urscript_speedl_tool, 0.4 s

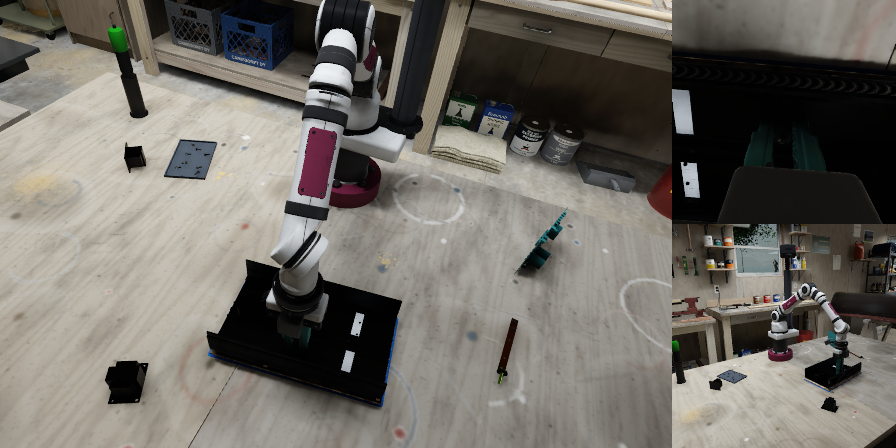R -12 634 334, 0 100 1, -97 0 26, 13. Camera 1432, 6 72 69, 100 -8 0

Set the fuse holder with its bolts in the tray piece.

speedl(in_tool([-0.001, 0.000, 0.014, 0.00, 0.00, 0.00]), a=5)
rq_move(232)
